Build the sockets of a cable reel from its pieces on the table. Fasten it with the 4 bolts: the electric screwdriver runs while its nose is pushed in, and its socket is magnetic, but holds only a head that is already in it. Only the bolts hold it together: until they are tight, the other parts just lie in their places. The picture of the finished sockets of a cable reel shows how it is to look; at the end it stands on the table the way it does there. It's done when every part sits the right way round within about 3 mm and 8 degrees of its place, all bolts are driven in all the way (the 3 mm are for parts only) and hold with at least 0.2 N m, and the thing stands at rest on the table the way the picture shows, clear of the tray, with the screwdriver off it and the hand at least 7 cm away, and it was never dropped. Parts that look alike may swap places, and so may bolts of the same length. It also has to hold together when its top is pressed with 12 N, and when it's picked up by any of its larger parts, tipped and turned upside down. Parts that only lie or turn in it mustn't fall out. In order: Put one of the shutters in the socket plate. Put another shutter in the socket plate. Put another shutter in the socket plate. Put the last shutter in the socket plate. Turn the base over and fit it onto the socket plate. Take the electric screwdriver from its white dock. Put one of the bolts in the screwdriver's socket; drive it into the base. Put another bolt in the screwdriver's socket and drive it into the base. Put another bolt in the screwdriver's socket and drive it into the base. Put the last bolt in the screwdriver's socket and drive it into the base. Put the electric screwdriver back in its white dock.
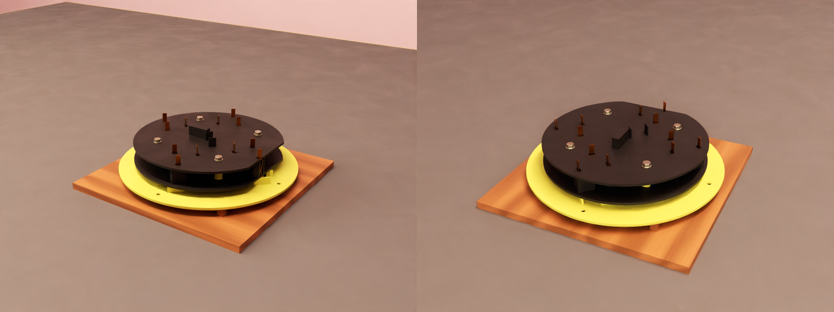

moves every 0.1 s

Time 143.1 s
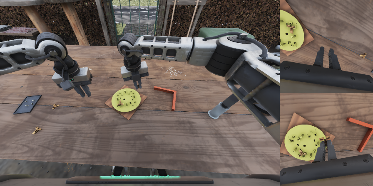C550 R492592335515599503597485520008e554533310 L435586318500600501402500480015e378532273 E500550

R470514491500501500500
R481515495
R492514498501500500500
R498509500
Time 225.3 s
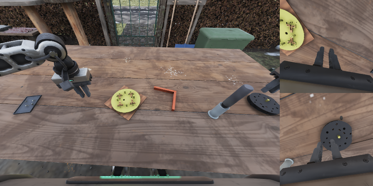C550 R652588328499600500599501489024e622533263 L434586317500600500402500479015e378533273 E500550

R527506489500501499500
R517508493500501499500
R509507496
R503504499500501500500
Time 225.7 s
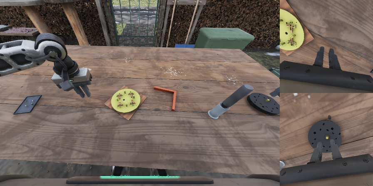C550 R663591324500600500599500487024e621534265 L434586317500600500402500479015e378533273 E500550

hold
R500500500
hold
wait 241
R500505501
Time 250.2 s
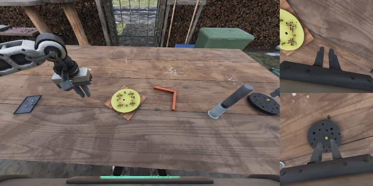C550 R663592324500600500599500486024e621534266 L434586317500600500402500479015e378533273 E500550

R500512502501499499500
R501518502
R502520501501499500500
R501517501
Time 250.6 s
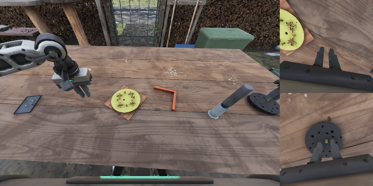C550 R663599325500600501599500488024e620536267 L434586317500600500402500479015e378533273 E500550

R500512500
R500507500
R500503500500500500476
hold
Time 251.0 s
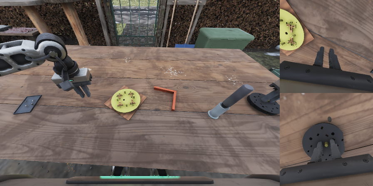C550 R663602324500600501599500488009e620538267 L434586317500600500402500479015e378533273 E500550

hold
hold
R500499500
R500493500 L507498501499497498500
R499483501 L517496503499492494500
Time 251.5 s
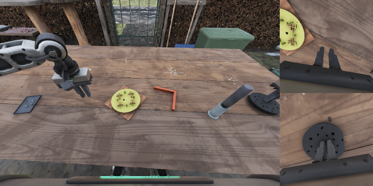C550 R663601325500600501599500488008e620537267 L436586318501600500403501477015e378533273 E500550

R498471501 L530493506498486490500
R495462500500501502500 L541489509496481486500
R482464504500503509500 L548487510495478484500
R464471511501506517500 L550488510493477483500
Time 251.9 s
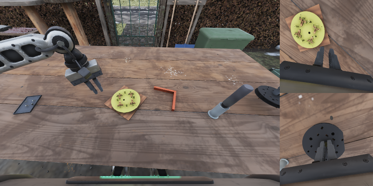C550 R659587325494600501599506485008e621533266 L452582322520598498414517452015e383534280 E500550

R452479516501508522500 L551488511491477483500
R448486517500508525500 L553487510490477483505e518503519
R447490516500508526500e495504510 L553487509488478483500
R446490515499509526500 L550485510487479484497e519507516
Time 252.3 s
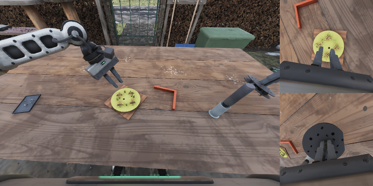C550 R637579332460592505588540474008e618533270 L476576326546589494442525422020e391535289 E500550

R447489515498508527500 L549484510486479484500
R447489516498507527500 L550486510484480484503
R447488516497507527500 L551484511483482484500
R448488512496507527500 L550484511482483484500
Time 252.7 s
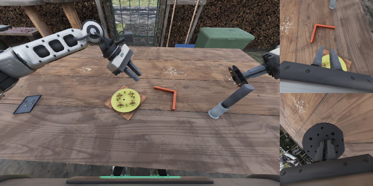C550 R614574339428569508562569463008e617537272 L498569331568573492474514404020e402540296 E500550

R449488510495506527500e501512495 L550484511481483484500
R450487508495505528500 L550485509479484484500
R449486505495504528500 L550484508478486485500
R449485501494504528500 L549484509478488485500
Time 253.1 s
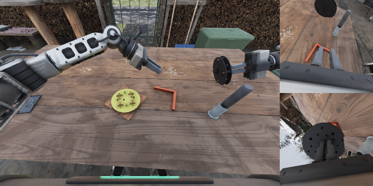C550 R591568342407535510527584453008e618544269 L521562336585552490498485401020e415545302 E500550

R451485498493503528500 L548484510478489485500
R453486496494502527500 L546486511478491486500
R459488496495501523500 L541488510480493487500
R467490497495500519500 L534490507483494489500
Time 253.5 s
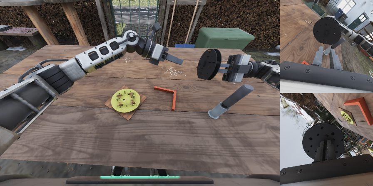C550 R570562340401498511492583445008e619550264 L541555340595529489504453412020e431552305 E500550

R475492498496500515500 L525492505487496492500
R482494498497500510500 L517494504492498495500
R490497498499500505500 L510496502496499497500
R496499499500500502500 L504499501498499499500
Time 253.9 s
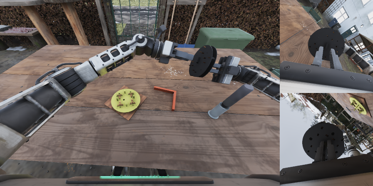C550 R562559339402483511480578441008e618553263 L549552342598519489502440420020e439554305 E500550

R499500500
hold
hold
hold
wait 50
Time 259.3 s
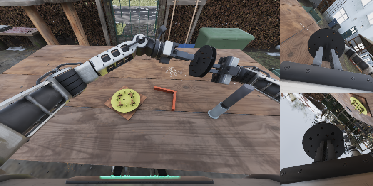C550 R562559339402482511479578441008e618553263 L549553342598519490503440420020e439554305 E500550

L507500499501500500500
L516501498
L520502498
L517503499501500500500
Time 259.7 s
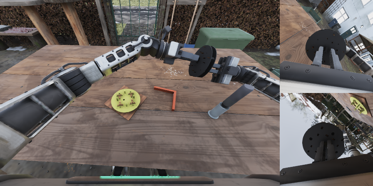C550 R562559339402482511479578441008e618553263 L555553342598519489503440420020e444553305 E500550

L511502500
L504500500500500500480
hold
hold
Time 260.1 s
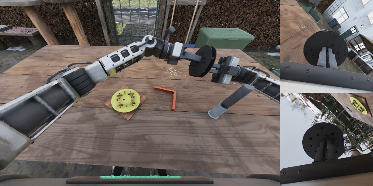C550 R562559340402482511479578441008e618553263 L558553341598519489503441419005e447553305 E500550

hold
R500500500500500500516
hold
hold
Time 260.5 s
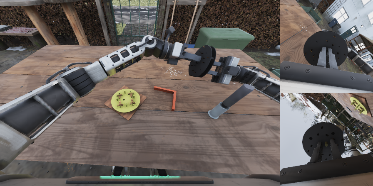C550 R562559340402482511479578441024e618553263 L558554342598519489503441419005e447553305 E500550

R507502499 L494499501
R516504498 L485497502500500501500
R523505497 L473502500498500508500
R527505497 L462510497495500517500
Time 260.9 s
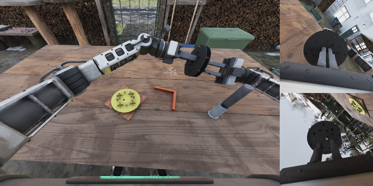C550 R568561339402482511479578441024e618553263 L551554342597524490506440420005e440551305 E500550

R524504497 L456517494493500524500
R517503498 L455520492492500529500e472460504
R509502498 L454521491492499531500
R503500499 L452522492493498531500
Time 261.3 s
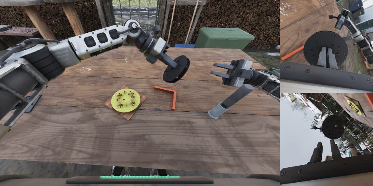C550 R576562338402482511479578441024e618553263 L531562339579559486532439428005e427536307 E500550

L451522494493497531500
L451520494494497532500
L450519493495496532500
L449519493495495532500
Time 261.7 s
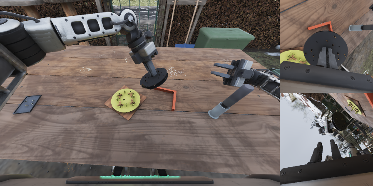C550 R576562338402482511479578441024e618553263 L512570336550585483558452434005e424523306 E500550

L448519493496495532500
L449518492497495532500
L453519493498495530500
L460521494499496526500
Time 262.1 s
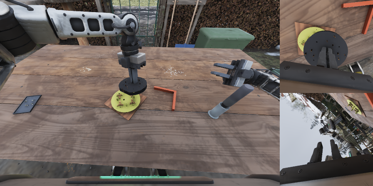C550 R576562338402482511479578441024e618553263 L487579332502598479581486443005e425517305 E500550

L473522496499498518500
L487522498499499509500e506504502
L496520499
L499517500
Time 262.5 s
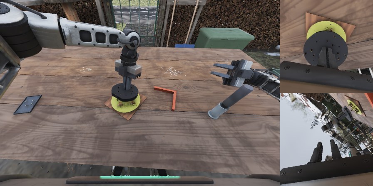C550 R576562338402482511479578441024e618553263 L479588331486597478584500445005e428519306 E500550

L500510500
L500503500
R500500500
L500500500
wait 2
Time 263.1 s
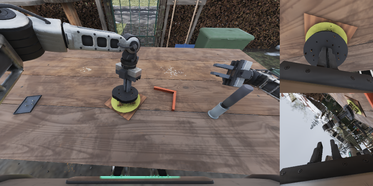C550 R576562338402482511479578441024e618553263 L479592331486597478584499445005e428520306 E500550

hold
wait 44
L500501500500500501500
L500503501
L500505501
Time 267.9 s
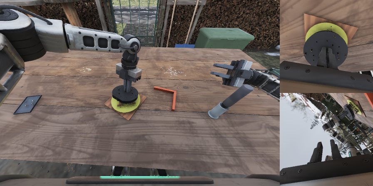C550 R576562338402482511479578441024e618553263 L479593331485596478584500445005e428520307 E500550

L500505501
L500505501
L500505500
L500503500
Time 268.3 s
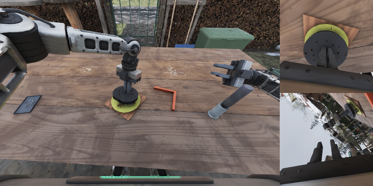C550 R576562338402482511479578441024e618553263 L479595331486597478584500445005e428522307 E500550

hold
L499502499
hold
L498502498
hold
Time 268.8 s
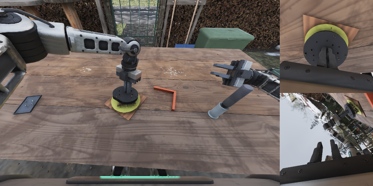C550 R576562338402482511479578441024e618553263 L479595331486597479584500445005e428522307 E500550

L498502498
L498502497500500500500
L497502496502500499500
L498502497504500498500
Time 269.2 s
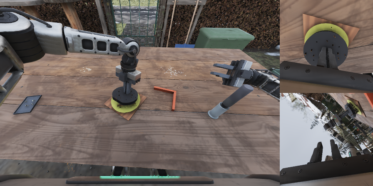C550 R576562338402482511479578441024e618553263 L479595330487597481584500445005e426521306 E500550

L498502498505500497500
L498503498505500496500
L498503497506500496500
L498503497506500496500
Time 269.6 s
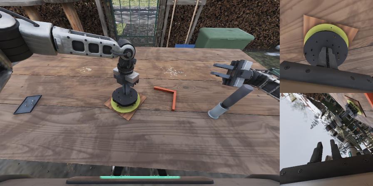C550 R576562338402482511479578441024e618553263 L478596330492599489584500445005e421520305 E500550

L499503498505500496500
L499502499505500497500
L499502499504500497500
L499502500503500498500
